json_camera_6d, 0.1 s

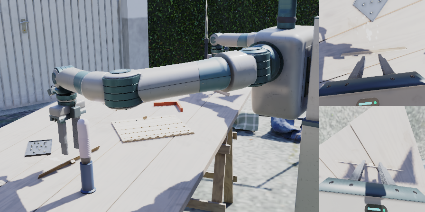R 334 -135 2391, 1 96 29, 52 24 -82, 51. L -311 149 1429, 1 96 30, 53 -26 81, 50. Base. Camera 618, -2 -96 -29
{"right": {"position": [0.334, -0.135, 2.391], "rotation": [0.854, -0.158, 0.496, 0.521, 0.243, -0.818], "gripper": 0.051}, "left": {"position": [-0.311, 0.149, 1.429], "rotation": [-0.848, -0.145, 0.509, 0.529, -0.259, 0.808], "gripper": 0.050}, "base": [0.000, 0.000, 0.000]}

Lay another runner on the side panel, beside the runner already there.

{"right": {"position": [0.337, -0.119, 2.401], "rotation": [0.849, -0.163, 0.503, 0.529, 0.240, -0.814], "gripper": 0.051}, "left": {"position": [-0.311, 0.149, 1.429], "rotation": [-0.848, -0.144, 0.509, 0.529, -0.259, 0.808], "gripper": 0.050}, "base": [0.000, 0.000, 0.000]}
